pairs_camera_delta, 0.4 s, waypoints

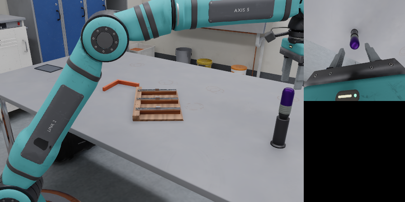R 421 -60 865, 0 91 41, -10 -41 91, 62. Base. Camera 526, -1 -91 -41

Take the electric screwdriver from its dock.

position x=+1 y=+81 z=+37 rotation rx=-0.5 ry=+0.2 rz=-0.4
